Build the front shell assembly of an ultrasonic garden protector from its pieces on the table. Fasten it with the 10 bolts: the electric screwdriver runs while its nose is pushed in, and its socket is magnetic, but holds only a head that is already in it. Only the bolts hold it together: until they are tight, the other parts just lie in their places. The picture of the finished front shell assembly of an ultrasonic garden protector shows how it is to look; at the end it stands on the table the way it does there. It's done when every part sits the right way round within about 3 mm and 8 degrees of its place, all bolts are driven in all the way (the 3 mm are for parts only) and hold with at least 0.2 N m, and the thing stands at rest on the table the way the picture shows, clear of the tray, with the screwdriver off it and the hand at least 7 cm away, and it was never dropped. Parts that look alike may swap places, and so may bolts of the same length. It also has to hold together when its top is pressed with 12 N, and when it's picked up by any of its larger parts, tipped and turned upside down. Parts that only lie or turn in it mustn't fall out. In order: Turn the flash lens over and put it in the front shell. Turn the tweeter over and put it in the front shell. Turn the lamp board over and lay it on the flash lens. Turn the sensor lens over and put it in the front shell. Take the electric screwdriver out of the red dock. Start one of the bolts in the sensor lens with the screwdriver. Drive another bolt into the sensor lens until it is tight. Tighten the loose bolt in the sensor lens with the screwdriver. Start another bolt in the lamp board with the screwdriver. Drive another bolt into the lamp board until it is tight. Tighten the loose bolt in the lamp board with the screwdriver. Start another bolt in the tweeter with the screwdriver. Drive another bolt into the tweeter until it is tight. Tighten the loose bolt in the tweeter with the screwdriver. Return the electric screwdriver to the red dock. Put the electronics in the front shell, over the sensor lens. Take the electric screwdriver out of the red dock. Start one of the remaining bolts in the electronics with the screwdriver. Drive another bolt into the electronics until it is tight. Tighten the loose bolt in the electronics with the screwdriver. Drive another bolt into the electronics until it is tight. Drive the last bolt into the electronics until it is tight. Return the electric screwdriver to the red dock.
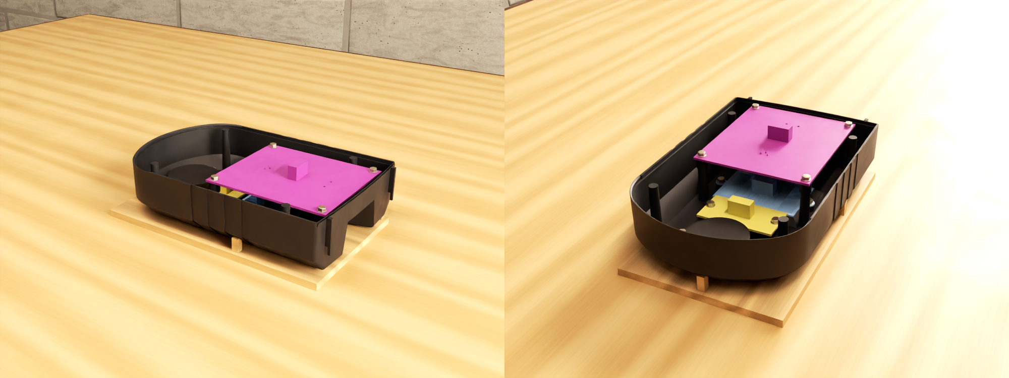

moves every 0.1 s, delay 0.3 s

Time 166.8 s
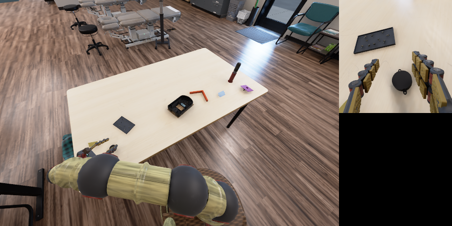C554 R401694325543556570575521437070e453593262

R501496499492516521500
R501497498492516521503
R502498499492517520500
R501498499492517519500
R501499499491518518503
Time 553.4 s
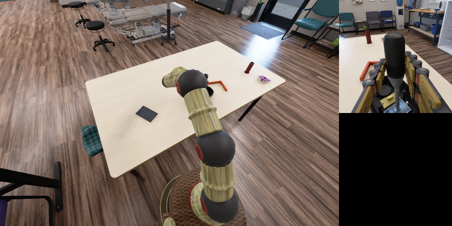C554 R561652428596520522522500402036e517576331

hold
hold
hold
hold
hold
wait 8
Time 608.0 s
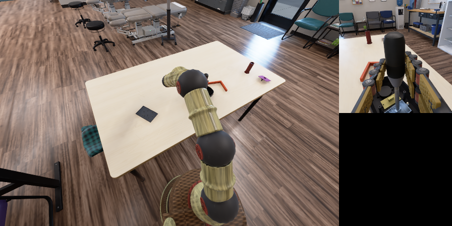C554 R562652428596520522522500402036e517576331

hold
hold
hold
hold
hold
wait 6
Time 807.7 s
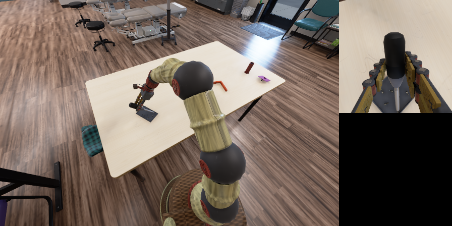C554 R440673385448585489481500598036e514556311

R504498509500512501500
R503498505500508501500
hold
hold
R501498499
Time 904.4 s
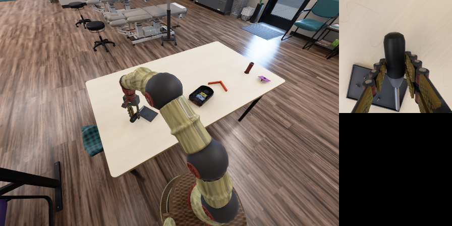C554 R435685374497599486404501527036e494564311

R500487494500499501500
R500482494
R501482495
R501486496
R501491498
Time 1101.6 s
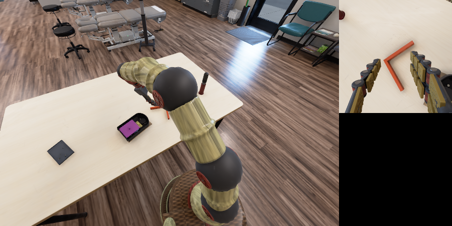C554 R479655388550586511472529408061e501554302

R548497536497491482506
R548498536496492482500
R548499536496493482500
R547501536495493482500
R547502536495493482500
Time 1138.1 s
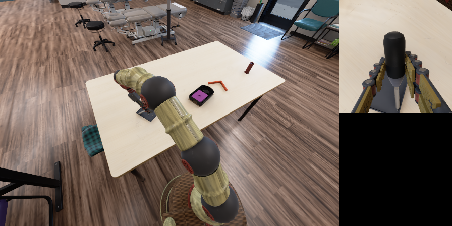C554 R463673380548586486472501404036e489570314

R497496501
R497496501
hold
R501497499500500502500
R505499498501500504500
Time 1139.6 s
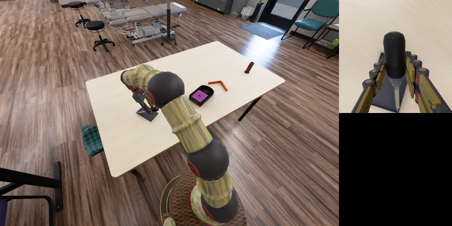C554 R464678380533594491472500404036e495564311

R507504498502500507500
R507503498502500507500
R507504498502500507500
R507504498502500507500
R505504498502500506500
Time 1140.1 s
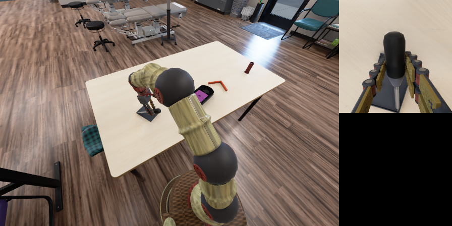C554 R467681380521597494472500404036e501559309

R504503498501500504500
R502502499
R502501499500500501500
hold
R502499499
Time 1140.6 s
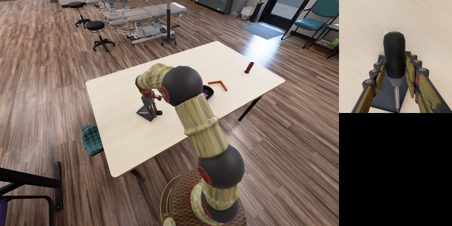C554 R469685380512599497472500404036e506557307

hold
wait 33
R500498499
hold
R498498499
R498499498
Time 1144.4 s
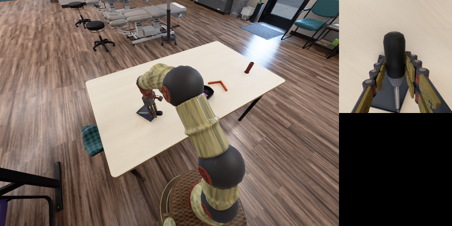C554 R469685380511599497472500404036e506557307

R497499498
R498499499
R498499500
R498499500
R497499500
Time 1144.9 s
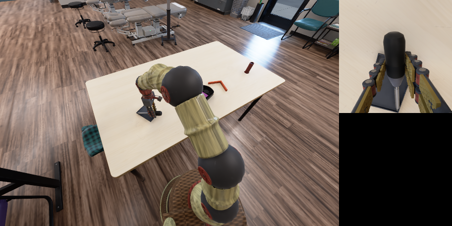C554 R468685379510599497472500404036e506557307

R497499500
R496499500
R496500501
hold
R498499500
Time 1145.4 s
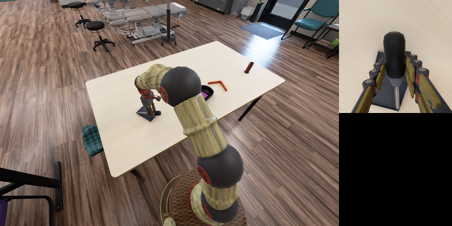C554 R466685380511599497472500404036e504558308

R501498499
R503497498
R505492498
R506486498
R506482499
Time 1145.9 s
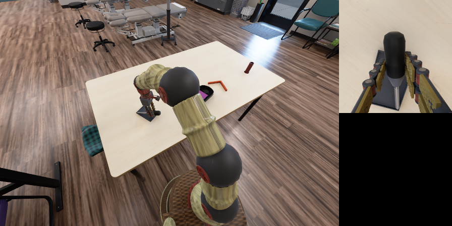C554 R465686380511599497472500404036e504558308

R505482498
R503487499
R502492499
hold
hold
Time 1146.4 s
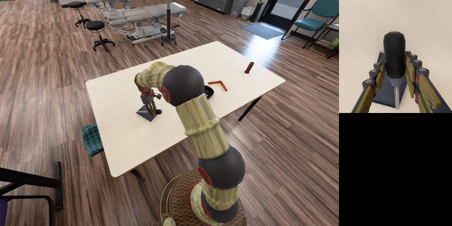C554 R468680380512599497472500404036e506555306

hold
hold
hold
hold
hold
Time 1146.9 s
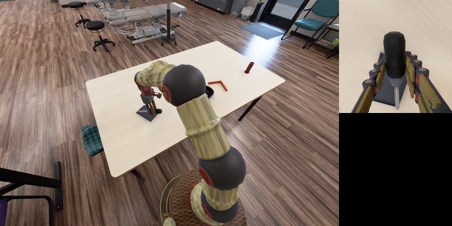C554 R468679379512599497472500404036e507555305

hold
hold
hold
hold
hold
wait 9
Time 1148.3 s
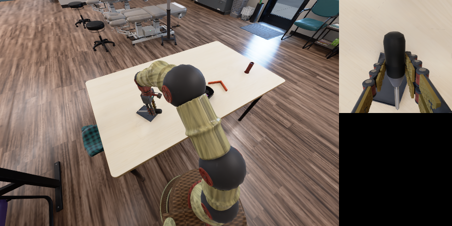C554 R468679379512599497472500404036e507555305

hold
hold
hold
hold
hold
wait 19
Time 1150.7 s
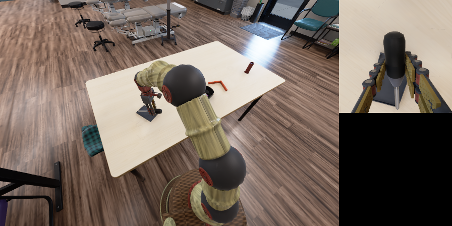C554 R468679379512599497472500404036e507555305

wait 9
R503496501
R507493503500500498500
R514488506500499495500
R522483510500498492500
R530478514500497489500
R537474517499497487500
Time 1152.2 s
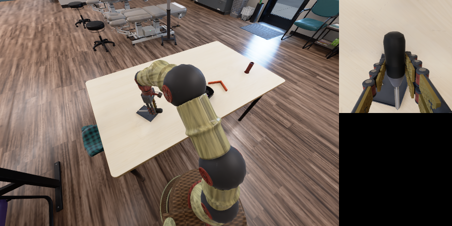C554 R470678380514599496472500404036e507555305

R541471519499497485500
R544470521499497484500
R545471521499497483500
R546471521499497483500
R546471521499497483500
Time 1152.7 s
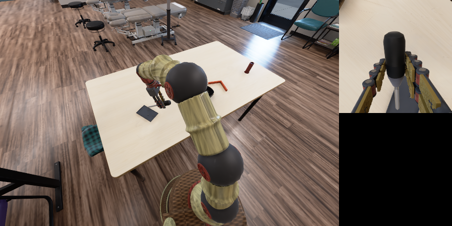C554 R487667389534594496478504403036e508555308

R546473521498497482500
R547476521498497482500
R548479522498497482500
R549481523498497482500
R550482523497497481500
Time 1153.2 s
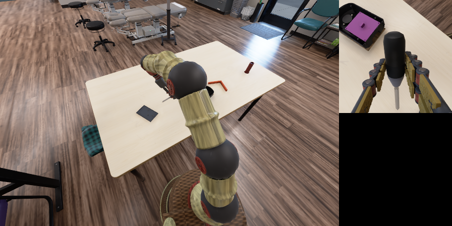C554 R510654400560580495484506401036e510558314

R550484524497497480500
R551486525497497480500
R552489525497497480500
R553491525497497480500
R550493523497497481500
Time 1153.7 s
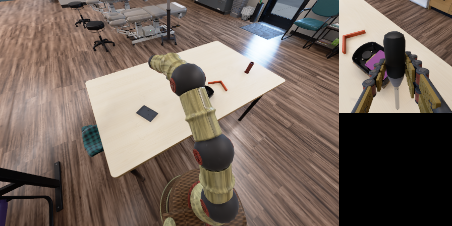C554 R535646412582557495491505401036e512565323

R546494521497498482500
R536496516497499486500
R525497511498499490500
R514496505
R506497501500499498500
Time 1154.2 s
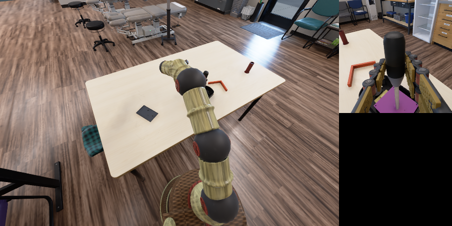C554 R559642423596529495495501400036e517576334

hold
hold
hold
hold
hold
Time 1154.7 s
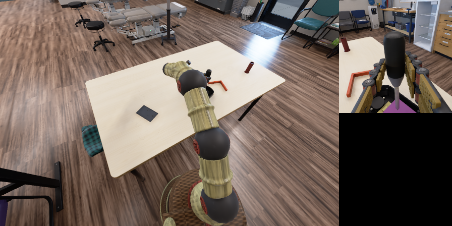C554 R564642426597522496496500400036e519580337

hold
hold
hold
hold
hold
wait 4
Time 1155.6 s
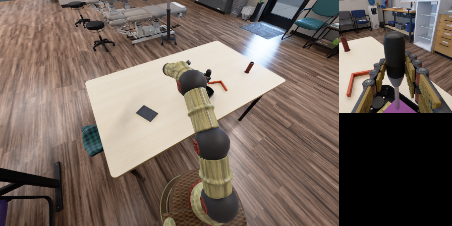C554 R564642426597523496496500400036e519580337

hold
hold
hold
hold
hold
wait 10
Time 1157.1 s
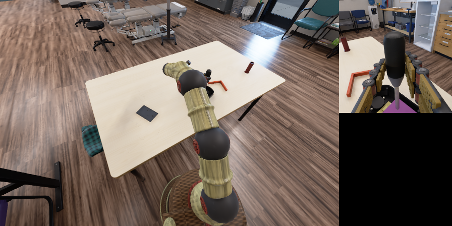C554 R564642426597523496496500400036e519580337

hold
hold
hold
hold
hold
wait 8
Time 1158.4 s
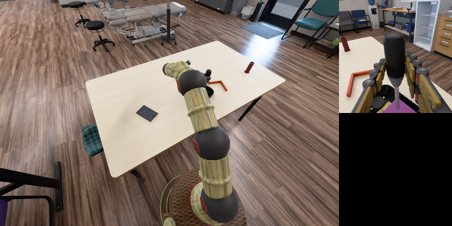C554 R564642426597523496496500400036e519580337

hold
hold
hold
hold
hold
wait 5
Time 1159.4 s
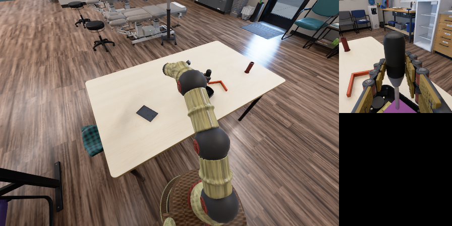C554 R564642426597523496496500400036e519580337

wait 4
R502498499
R505499498
R509500498
R514501498
R518502498
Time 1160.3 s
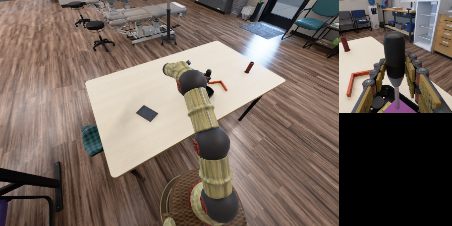C554 R564642426597523496496500400036e519580337

R520503498
R520503498
R516504498
R512505498
R507505498
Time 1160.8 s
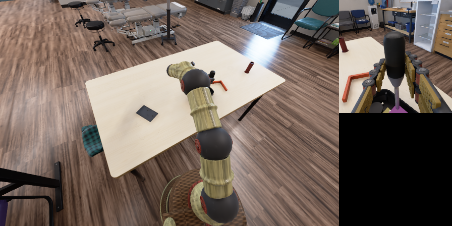C554 R571644425597522496496500400036e522580337

R503503498
hold
R500498499
hold
hold
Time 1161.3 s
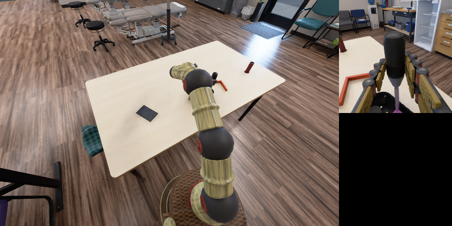C554 R575647425597523496496500400036e524580337

hold
hold
hold
hold
hold
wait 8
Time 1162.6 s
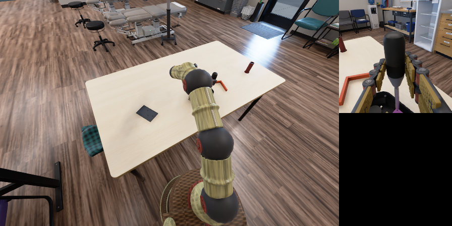C554 R575647425597523496496500400036e524580337

hold
hold
hold
hold
hold
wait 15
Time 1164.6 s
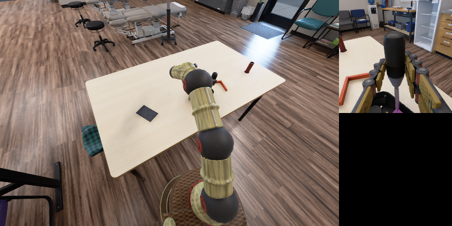C554 R575647425597523496496500400036e524580337

hold
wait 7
R501499499
hold
R501500500500500499500
hold
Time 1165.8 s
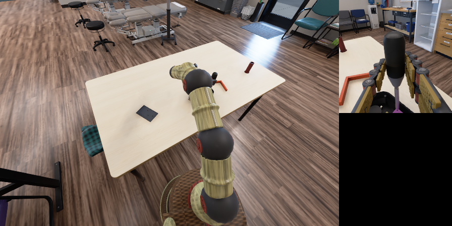C554 R575647425597523496496500400036e524580337

R501499499
R501498499
R501499498
hold
R501499499
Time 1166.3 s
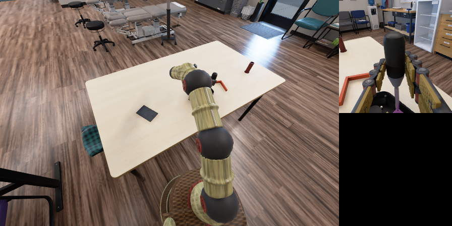C554 R575648425598522496496500400036e524581338

R501499499
R501500499
hold
R501498499
hold
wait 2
